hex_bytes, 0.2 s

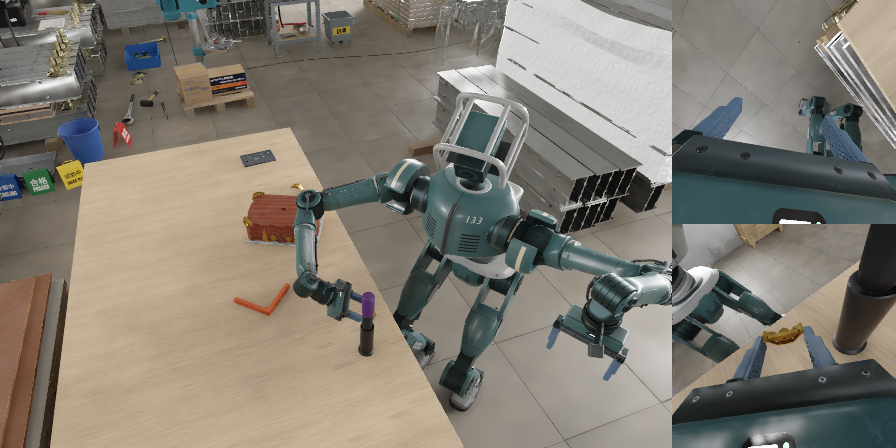R 74 1123 917, 85 51 -7, -14 9 -99, 53. L 509 893 596, 0 100 0, -76 0 65, 110. Base. Camera 1185, -1 65 76, 100 2 0

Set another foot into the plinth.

84D6FA67475C8D7AE39CF800800800800800800000800800800
